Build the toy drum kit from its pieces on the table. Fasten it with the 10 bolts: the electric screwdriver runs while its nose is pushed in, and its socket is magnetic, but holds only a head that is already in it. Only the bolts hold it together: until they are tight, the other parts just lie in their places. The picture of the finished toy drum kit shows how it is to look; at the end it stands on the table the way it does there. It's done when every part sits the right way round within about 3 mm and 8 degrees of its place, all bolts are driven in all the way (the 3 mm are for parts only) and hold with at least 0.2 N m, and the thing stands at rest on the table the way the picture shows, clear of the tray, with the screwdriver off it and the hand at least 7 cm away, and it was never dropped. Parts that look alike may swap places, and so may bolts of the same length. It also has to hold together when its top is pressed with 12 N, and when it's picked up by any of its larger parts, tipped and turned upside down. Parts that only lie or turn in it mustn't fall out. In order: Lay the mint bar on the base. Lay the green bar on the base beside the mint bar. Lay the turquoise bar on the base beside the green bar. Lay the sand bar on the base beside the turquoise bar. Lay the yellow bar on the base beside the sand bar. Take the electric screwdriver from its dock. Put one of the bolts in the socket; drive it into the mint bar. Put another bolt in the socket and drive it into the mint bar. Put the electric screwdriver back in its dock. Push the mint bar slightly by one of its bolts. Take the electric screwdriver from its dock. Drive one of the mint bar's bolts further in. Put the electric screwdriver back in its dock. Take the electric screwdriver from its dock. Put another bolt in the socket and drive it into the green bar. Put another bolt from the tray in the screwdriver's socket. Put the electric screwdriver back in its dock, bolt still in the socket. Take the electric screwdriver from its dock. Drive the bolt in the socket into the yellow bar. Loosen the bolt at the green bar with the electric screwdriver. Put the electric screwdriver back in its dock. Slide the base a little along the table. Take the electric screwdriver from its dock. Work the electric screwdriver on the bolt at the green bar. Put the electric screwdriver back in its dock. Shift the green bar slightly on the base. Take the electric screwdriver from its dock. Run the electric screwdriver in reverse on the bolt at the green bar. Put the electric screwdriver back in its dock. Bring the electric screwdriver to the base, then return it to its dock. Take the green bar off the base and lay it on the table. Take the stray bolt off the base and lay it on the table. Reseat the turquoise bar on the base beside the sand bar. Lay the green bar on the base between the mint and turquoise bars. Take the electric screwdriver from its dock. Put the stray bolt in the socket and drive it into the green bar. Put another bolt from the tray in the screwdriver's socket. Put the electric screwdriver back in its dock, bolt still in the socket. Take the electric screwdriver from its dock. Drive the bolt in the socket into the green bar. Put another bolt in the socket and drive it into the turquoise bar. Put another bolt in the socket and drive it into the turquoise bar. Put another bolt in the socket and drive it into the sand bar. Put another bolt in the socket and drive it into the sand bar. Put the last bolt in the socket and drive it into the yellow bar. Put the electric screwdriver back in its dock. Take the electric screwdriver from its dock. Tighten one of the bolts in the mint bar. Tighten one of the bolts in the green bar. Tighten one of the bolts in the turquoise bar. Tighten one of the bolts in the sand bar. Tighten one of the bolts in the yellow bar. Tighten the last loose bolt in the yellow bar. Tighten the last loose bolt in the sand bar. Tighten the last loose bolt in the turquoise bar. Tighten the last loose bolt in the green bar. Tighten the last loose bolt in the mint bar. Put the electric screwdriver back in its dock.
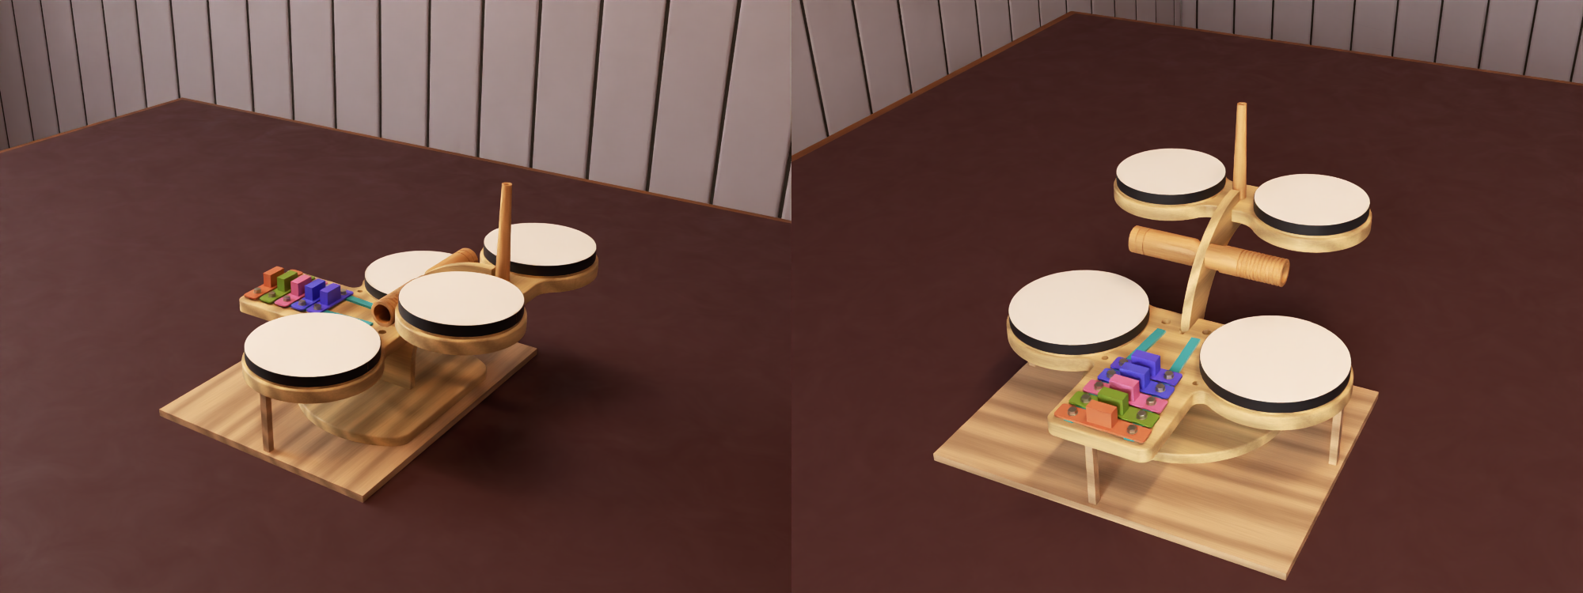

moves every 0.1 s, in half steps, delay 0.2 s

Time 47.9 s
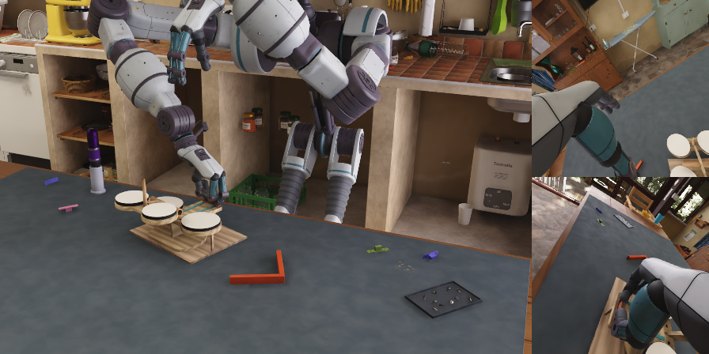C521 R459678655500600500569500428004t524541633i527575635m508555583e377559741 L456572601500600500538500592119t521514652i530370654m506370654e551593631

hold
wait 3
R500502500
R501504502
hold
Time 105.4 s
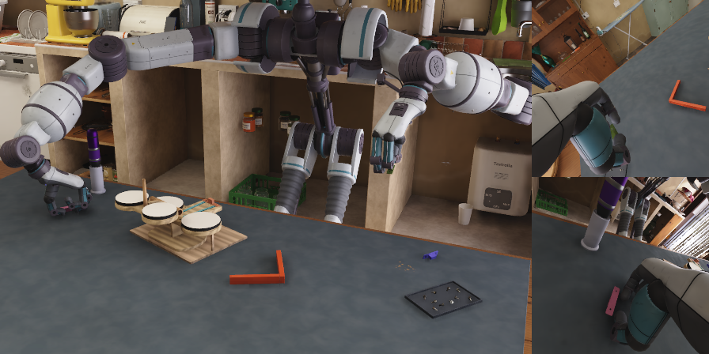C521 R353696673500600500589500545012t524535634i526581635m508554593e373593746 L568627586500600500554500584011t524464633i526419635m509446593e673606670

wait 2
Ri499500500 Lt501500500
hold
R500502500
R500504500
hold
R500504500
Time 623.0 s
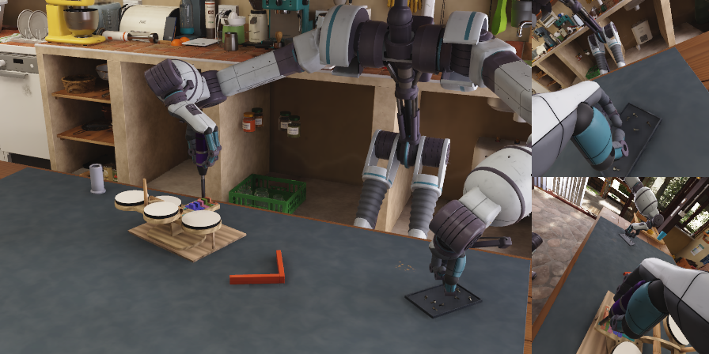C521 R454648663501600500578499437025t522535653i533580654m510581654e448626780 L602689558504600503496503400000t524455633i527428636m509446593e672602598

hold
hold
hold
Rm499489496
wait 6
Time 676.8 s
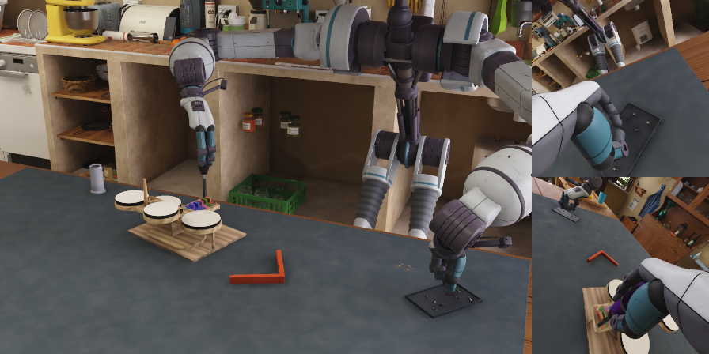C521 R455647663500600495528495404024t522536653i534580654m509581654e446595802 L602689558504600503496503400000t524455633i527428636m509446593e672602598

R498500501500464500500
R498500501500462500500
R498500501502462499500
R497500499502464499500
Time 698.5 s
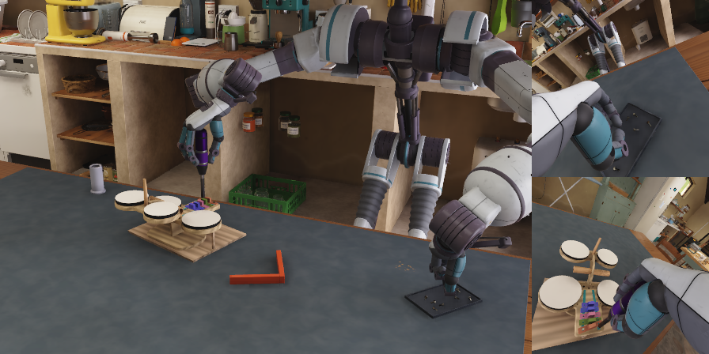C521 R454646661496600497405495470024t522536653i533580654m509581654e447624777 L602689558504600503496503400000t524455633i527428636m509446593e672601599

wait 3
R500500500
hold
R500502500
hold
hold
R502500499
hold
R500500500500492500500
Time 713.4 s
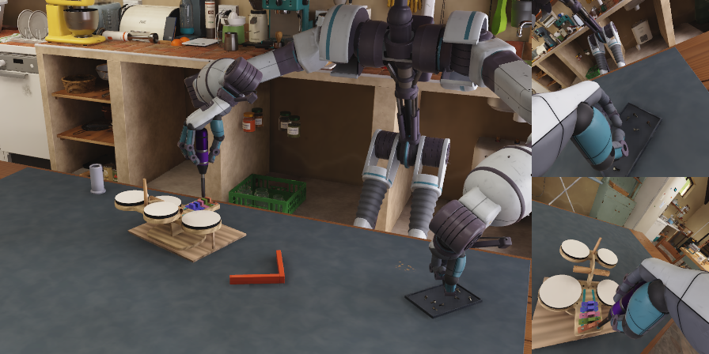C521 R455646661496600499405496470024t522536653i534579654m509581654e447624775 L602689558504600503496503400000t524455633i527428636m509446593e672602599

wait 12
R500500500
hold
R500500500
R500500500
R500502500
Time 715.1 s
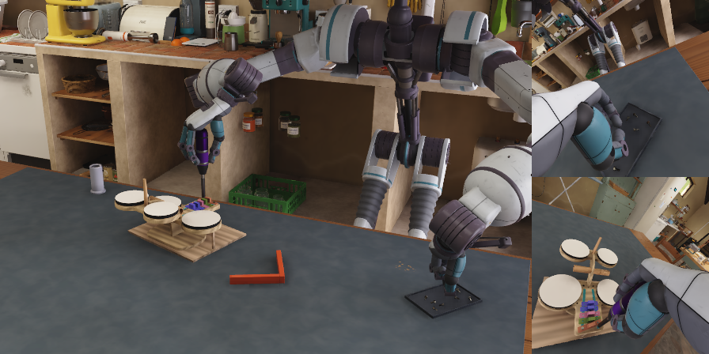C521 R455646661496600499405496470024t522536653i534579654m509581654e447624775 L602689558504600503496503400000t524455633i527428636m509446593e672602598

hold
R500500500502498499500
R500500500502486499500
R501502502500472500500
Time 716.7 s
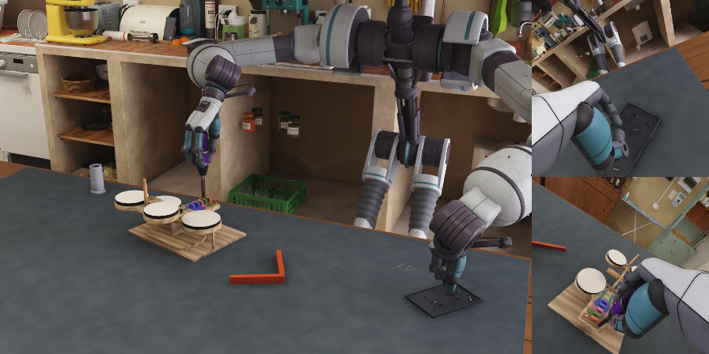C521 R455647662498600497453496412024t522536653i534579654m509581654e445598800 L602689558504600503496503400000t524455633i527428636m509446593e672602598

R497502502499464498500
R497502502500464500500
R498500501500462500500
R498500501499462498500
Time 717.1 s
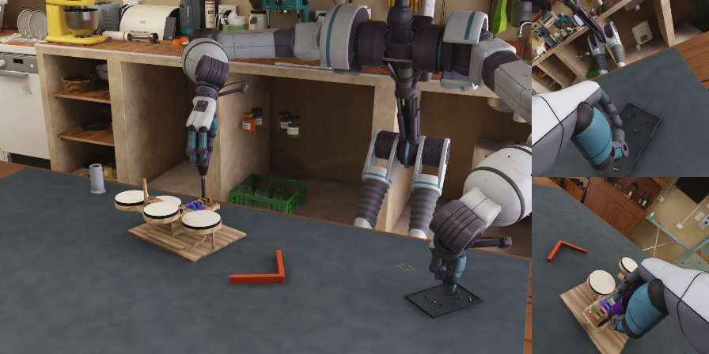C521 R455647662498600496475496403024t522536653i534579654m509581654e446590804 L602689558504600503496503400000t524455633i527428636m509446593e672602599

R498502501499464498500
R498502501502464499500t501524492
R500500500502462499500
R500500500501462497500
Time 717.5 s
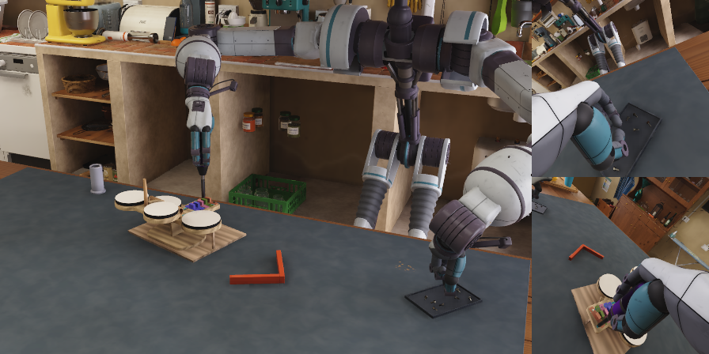C521 R455647662499600496502496400024t522536653i534579654m509581654e446590804 L602689558504600503496503400000t524455633i527428636m509446593e672602599

R498502501499464498500t501525492
R498500501500464500500
R498500501500462500500
R498500501502462499500
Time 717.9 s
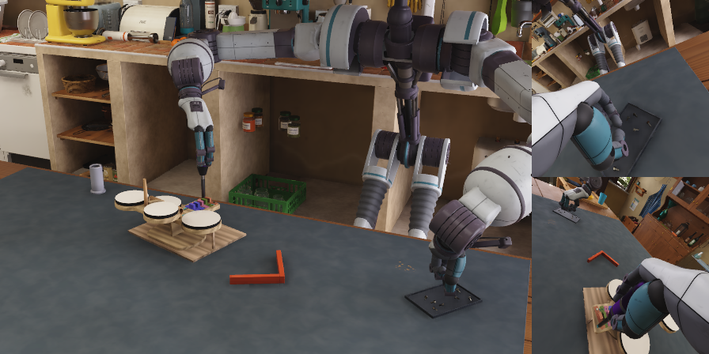C521 R455647662501600496528496404024t522536653i534579654m509581654e445595801 L602689558504600503496503400000t524455633i527428636m509446593e672602599

R497500499502464499500
R500500500502464499500
R500500500502464499500
R498500501501462502500
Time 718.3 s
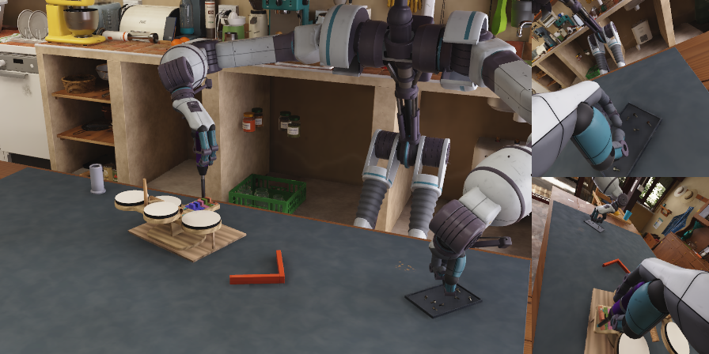C521 R454647662502600496553495415024t522536653i534579654m509581654e445605795 L602689558504600503496503400000t524455633i527428636m509446593e672602598

R497500499501462502500
R500500500503466501500
R500500500503478501500
hold
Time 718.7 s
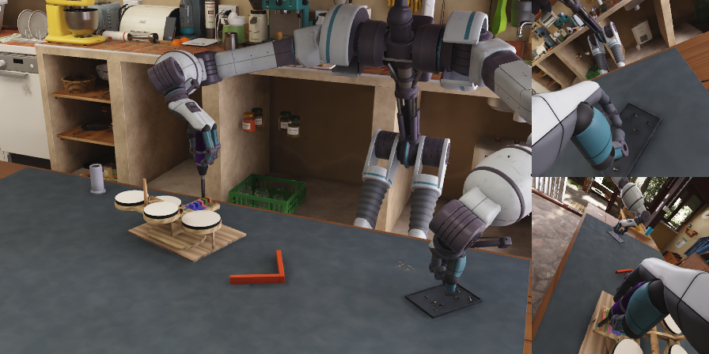C521 R454647663503600496576496435024t522536653i534579654m509581654e445613787 L602689558504600503496503400000t524455633i527428636m509446593e672602599

hold
hold
hold
hold
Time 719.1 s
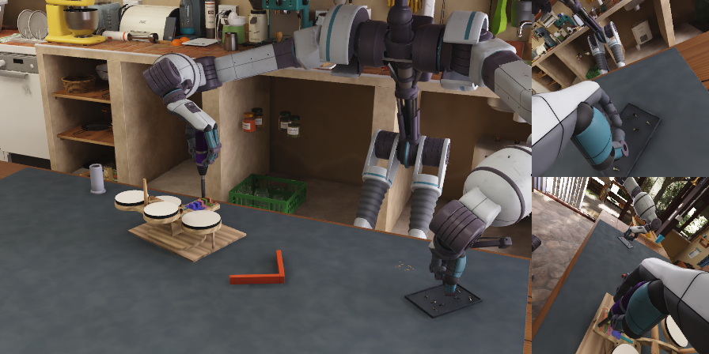C521 R454647663503600497578496438024t522536653i534579654m509581654e445614785 L602689558504600503496503400000t524455633i527428636m509446593e672602599

Re521578477
hold
R500504500
hold
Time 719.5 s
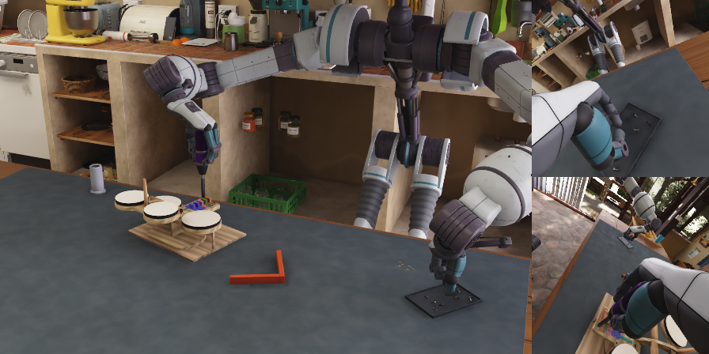C521 R454647663503600497578496438024t522536653i534579654m509581654e448624782 L602689558504600503497503400000t524455633i527428636m509446593e672602599

hold
hold
hold
hold
hold
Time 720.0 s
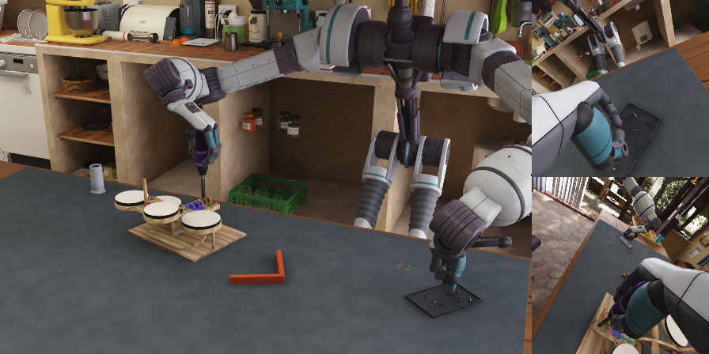C521 R454647663503600497578496438024t522536653i534579654m509581654e448624782 L602689558504600503496503400000t524455633i527428636m509446593e672602598

hold
R500500500500502500500t502524492
R500500500500506500500
R501498502500508500500
R501496502500510500500t501525492
R501494502500510500500
R502488499500512500500
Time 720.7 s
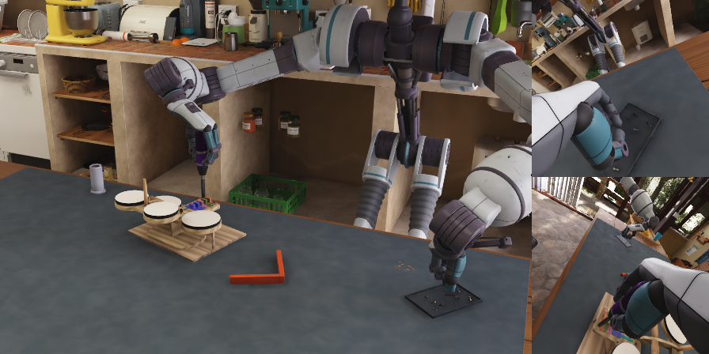C521 R454647663502600497575496434024t522536653i534579654m509581654e448623784 L602689558504600503496503400000t524455633i527428636m509446593e672602598

R502480499500522500500
R502474499502536499500m500486494
R503476501502548499500
R503480501500558500500
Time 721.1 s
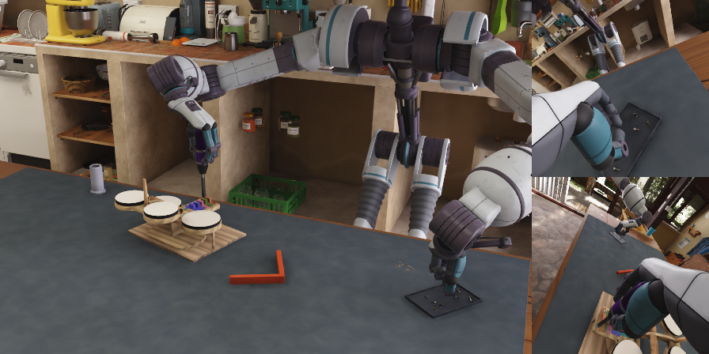C521 R454644662502600498563497422024t522536653i534579654m509581654e447620788 L602689558504600503496503400000t524455633i527428636m509446593e672602598

R502486499498564501500
R502488499498564501500
R503492498498564501500
R502496496498564501500
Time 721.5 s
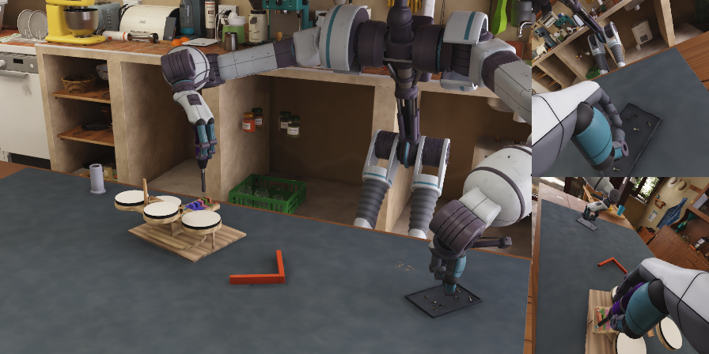C521 R454641662501600498529498404024t522536653i534579654m510581654e447609799 L602689558504600503496503400000t524455633i527428636m509446593e672602598

R501496497498564501500
R502496499498566501500t501524492
R502498499498566501500
R502498499498564501500
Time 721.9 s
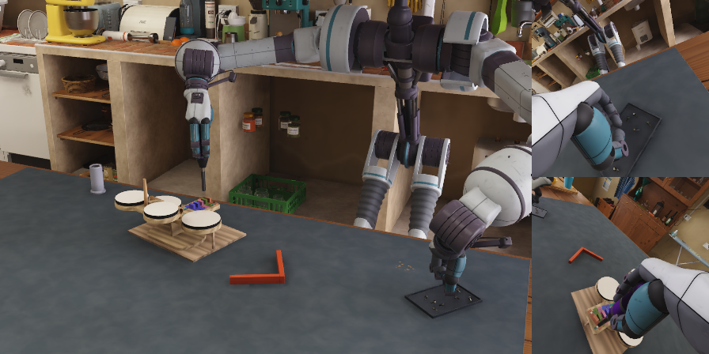C521 R455641662500600498483498401024t522536653i534579654m510581654e447603802 L602689558504600503496503400000t524455633i527428636m509446593e672602598

R501498497499564503500
R501498497501566502500i498492498
R502498496501566502500
R502496496501564502500
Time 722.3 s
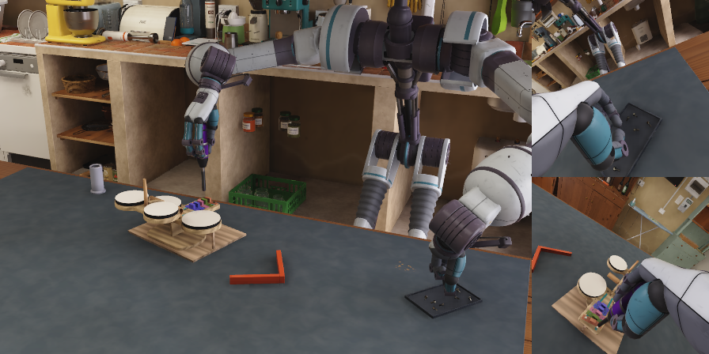C521 R455641662499600497441497420024t522536653i534579654m510581654e447615793 L602688558504600503496503400000t524455633i527428636m509446593e672602598

R503496498502562503500
R502496499504558502500e502538416
R502498499503544501500m499486495e494504440
R502498499503528501500e489484464
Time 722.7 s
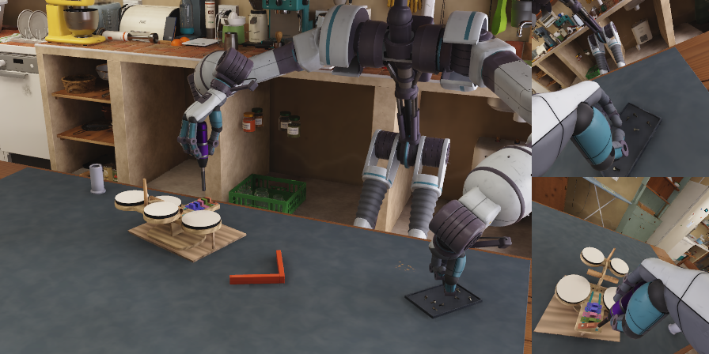C521 R455640661498600497411497454024t522536653i533579654m510581654e448627777 L602689558504600503496503400000t524455633i527428636m509446593e672602599

hold
R500496500501504502500
R500498500t501523493
hold
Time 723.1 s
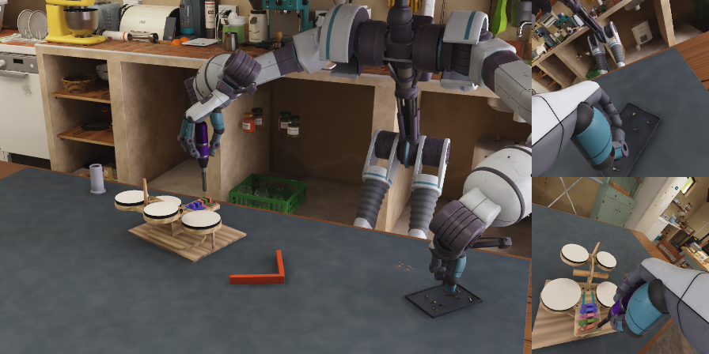C521 R455641661497600498404497471024t522536653i533580654m509582654e447625773 L602689558504600503496503400000t524455633i527428636m509446593e672601599

hold
hold
hold
Rt501522493
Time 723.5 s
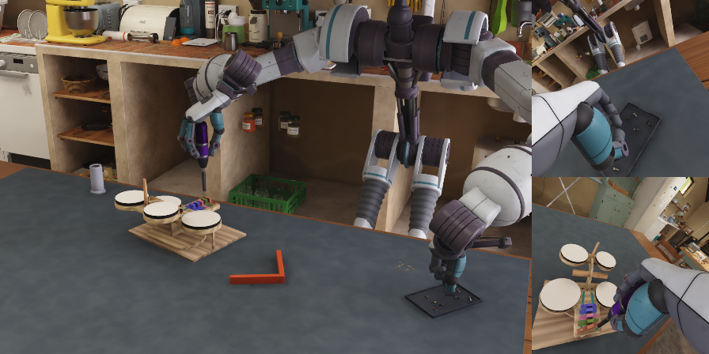C521 R455641661497600499404497471024t522536653i533580654m509582654e447625773 L602689558504600503496503400000t524455633i527428636m509446593e672601599

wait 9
R500500500
R500504500501500502500
R500508500
R500512500502500503500
R500514500i499492498
R500512500
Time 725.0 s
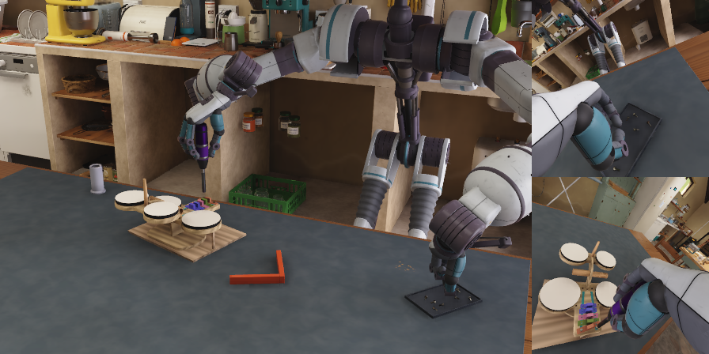C521 R455642661496600499404496471024t522536653i533580654m509582654e447626773 L602689558504600503496503400000t524455633i527428636m509446593e672601599

R500508500
R499504503i498492498
R499502503
hold
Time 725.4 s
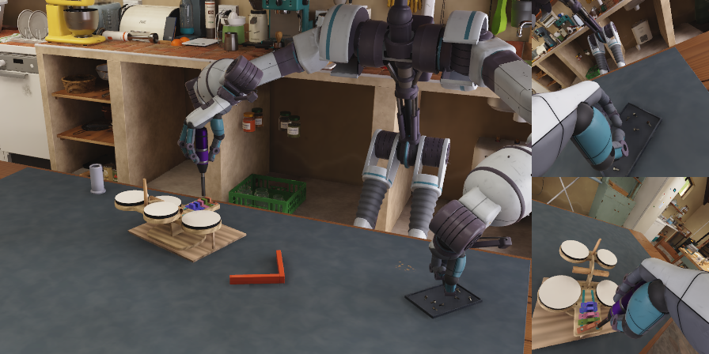C521 R455645661495600500405496471024t522536653i534580654m509582654e448626773 L602689558504600503496503400000t524455633i527428636m509446593e672601599

R502498499
Rt500521494
hold
Ri499493498
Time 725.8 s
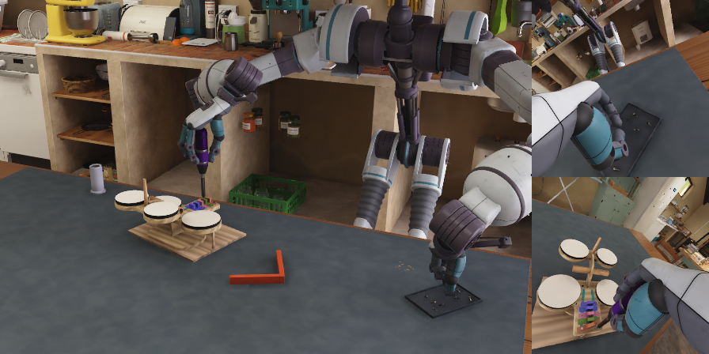C521 R455645661495600500405496471024t522536653i533580654m509582654e448626773 L602689558504600503496503400000t524455633i527428636m509446593e672601599

Rm499487495
hold
hold
hold
Rt501521494
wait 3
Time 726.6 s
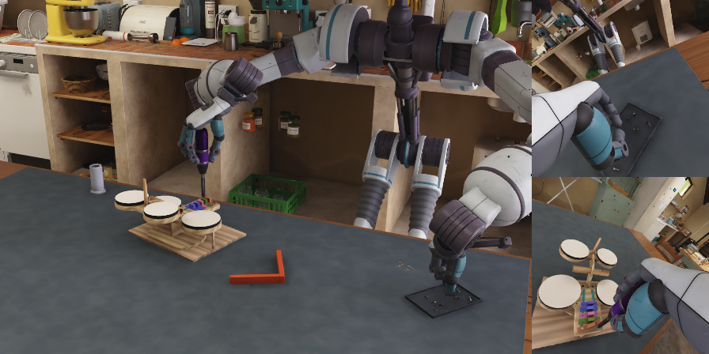C521 R455645661495600500405496471024t522536653i533579654m509581654e448626773 L602689558504600503496503400000t524455633i527428636m509446593e672601599

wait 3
R500498500
R501500497
hold
hold
R500500500
hold
R500502500
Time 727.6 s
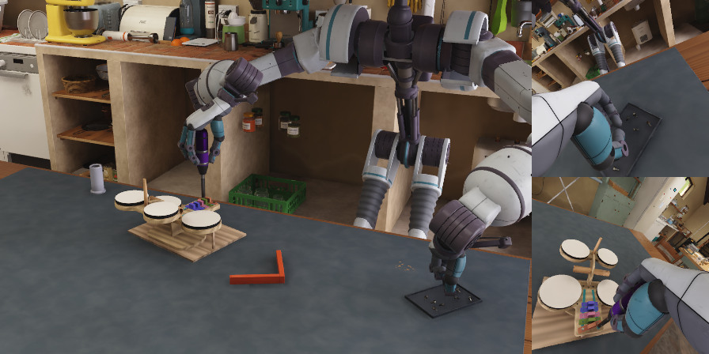C521 R455646661495600500405496471024t522536653i533579654m509581654e448627773 L602689558504600503496503400000t524455633i527428636m509446593e672601599

hold
R500500500500490500500
R501498502498476501500
R500500504498466501500
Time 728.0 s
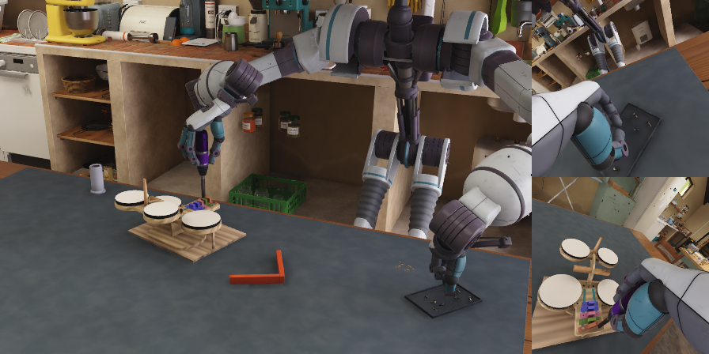C521 R455646660496600500405496470024t522536653i533579654m509581654e448626774 L602689558504600503496503400000t524455633i527428636m509446593e672601599

R500502504500462500500
R500502504500462500500
R501500502499462498500
R501500502499462498500
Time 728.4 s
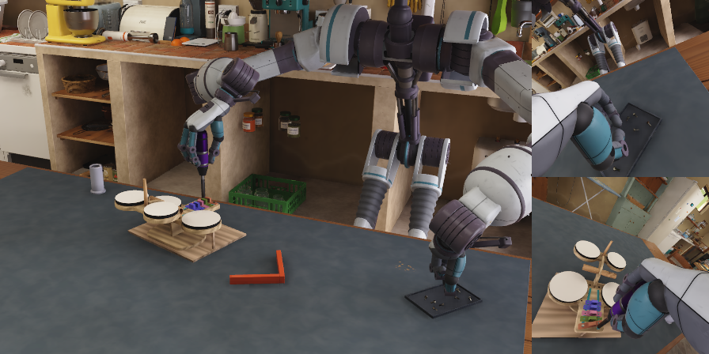C521 R455646661495600499415495448024t522536653i533579654m509581654e446619784 L602688558504600503496503400000t524455633i527428636m509446593e672601599

R499500503499462498500
R499502503499462498500
R501500502499462498500
R501500502499462498500
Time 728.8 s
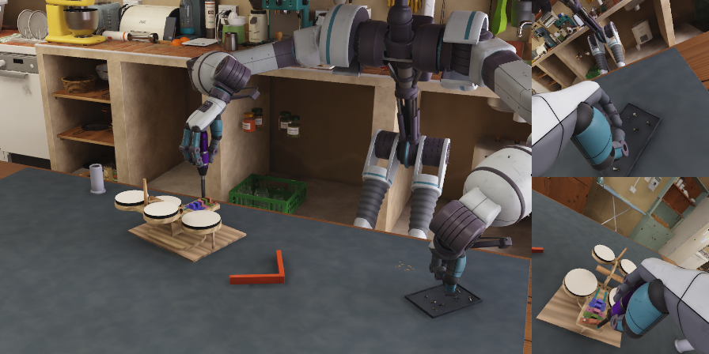C521 R455646661496600498434496425024t522536653i533579654m509581654e446609794 L602689558504600503496503400000t524455633i527428636m509446593e672601599

R501500502499462498500t500521494
R501502502497462499500
R500500504497462499500
R500500504499462498500
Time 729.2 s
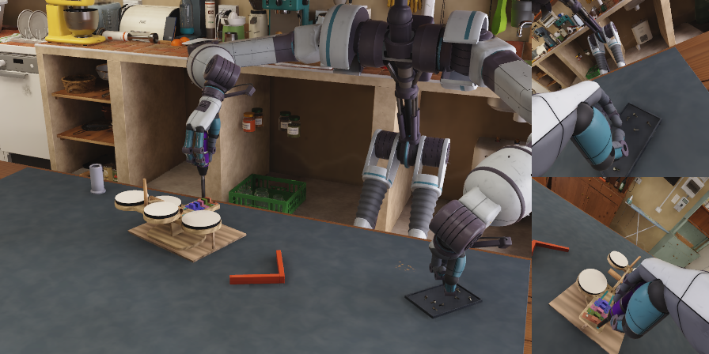C521 R455646661497600497454496411024t522536653i533579654m509581654e446598801 L602689558504600503496503400000t524455633i527428636m509446593e672601599

R497500502499464498500
R496500500500464500500
R498502501500462500500
R500502500499462498500
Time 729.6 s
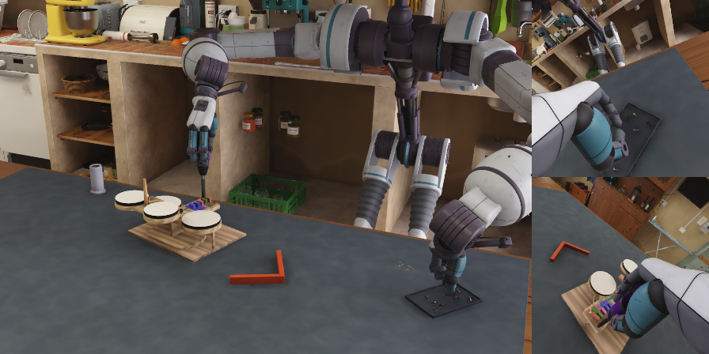C521 R455646662498600495479495402024t522536653i533579654m509581654e446590804 L602689558504600503496503400000t524455633i527428636m509446593e672601599

R498500501501462497500
R498500501502462499500
R498502501500464500500
R498502501500464500500
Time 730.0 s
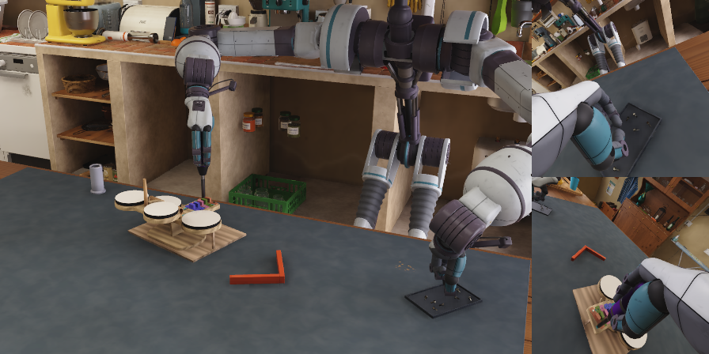C521 R455646662499600495506495400024t522536653i533579654m509581654e446591804 L602689558504600503496503400000t524455633i527428636m509446593e672601599

R501500502499462498500
R498500501502462499500
R498500501502464499500
R498502501502464499500
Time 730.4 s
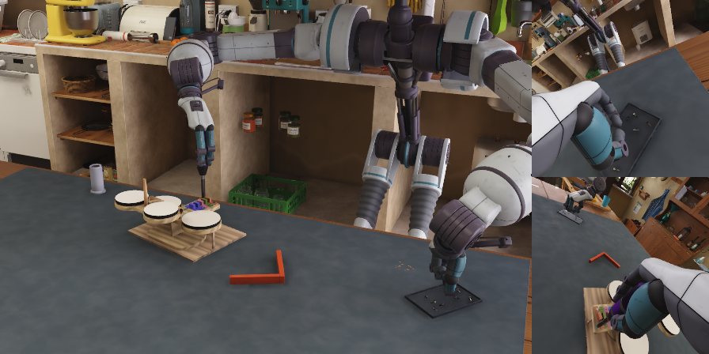C521 R455646662500600495533495406024t522536653i533579654m509581654e446597801 L602689558504600503496503400000t524455633i527428636m509446593e672601599

R498500501500464500500
R500500500500462500500
R499500498502462499500
R497500499503464501500
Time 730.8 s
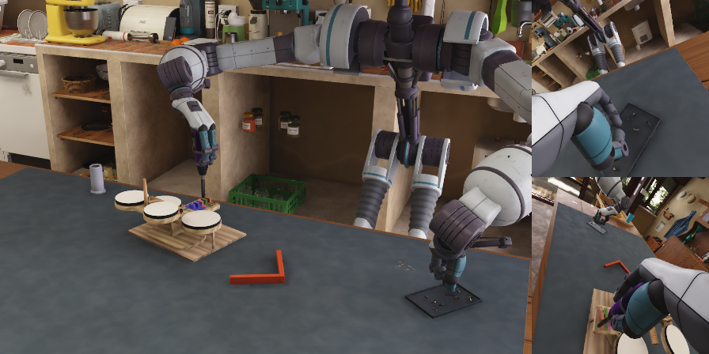C521 R454646663502600494559494420024t522536653i533579654m509581654e446607795 L602689558504600503496503400000t524455633i527428636m509446593e672601599

R497502499503464501500
R500500500502472499500
hold
hold
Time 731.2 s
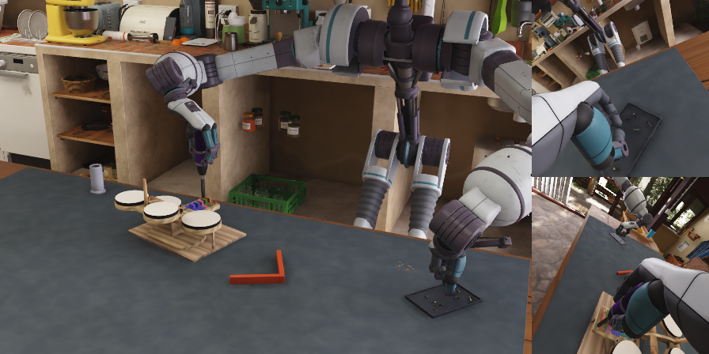C521 R454646663503600495576495435024t521536653i533579654m509581654e445615786 L602689558504600503496503400000t524455633i527428636m509446593e672601599

R501500502501500502500
hold
hold
hold
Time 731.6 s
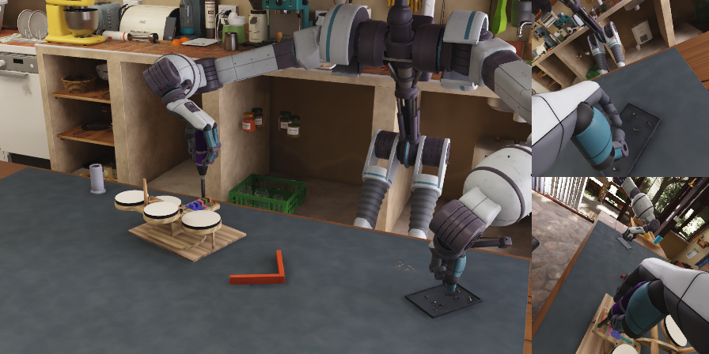C521 R454646663503600496578495438024t521536653i533579654m509581654e445615786 L602688558504600503496503400000t524455633i527428636m509446593e672601599

Re520576476
hold
Rt501521494
R497496499t501520494
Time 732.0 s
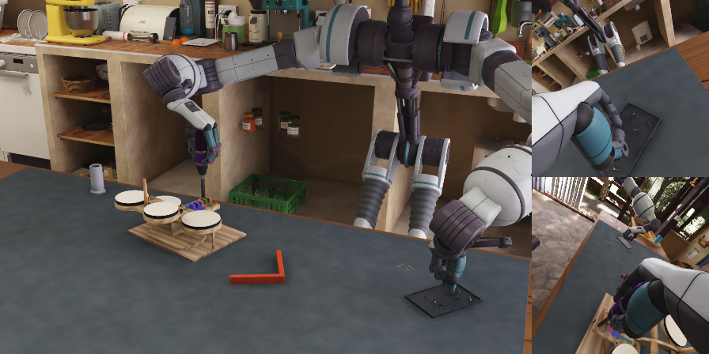C521 R454647663503600496578495438024t521536653i533579654m509582654e448625783 L602689558504600503496503400000t524455633i527428636m509446593e672602599

hold
hold
hold
hold
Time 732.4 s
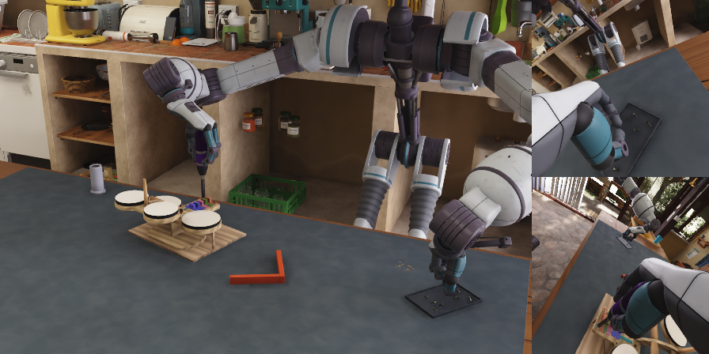C521 R454646663503600496578495437024t521536653i533579654m509581654e448625783 L602689558504600503496503400000t524455633i527428636m509446593e672602598

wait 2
R500500500500502500500
R500498500500506500500
R500498500500510500500
R500494500500510500500
R500490500500508500500
R499484498500514500500
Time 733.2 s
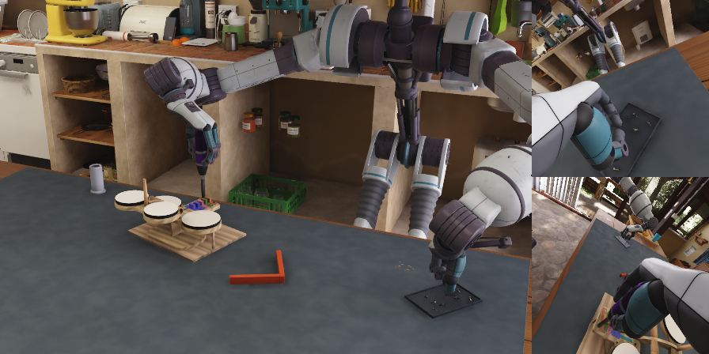C521 R454646663503600496575495434024t521536653i533579654m509581654e448624784 L602689558504600503496503400000t524455633i527428636m509446593e672602598

R499478498500528500500
R502476499502540499500
R503478501502550499500
R503482501500560500500
